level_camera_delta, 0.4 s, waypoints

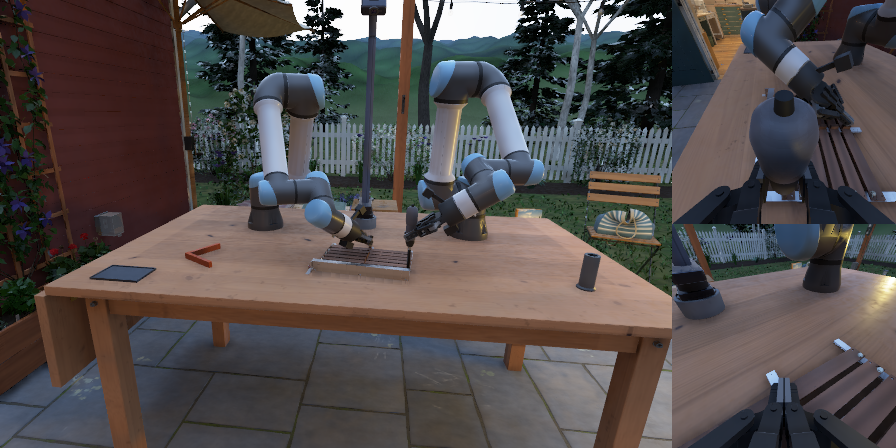R 114 424 1230, 60 52 61, 72 -1 -69, 0. L 230 336 1055, -80 57 19, 24 0 97, 29. Camera 470, 0 28 96, 100 -1 0

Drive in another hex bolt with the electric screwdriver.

R500503501500500501501 L500502501501500499471
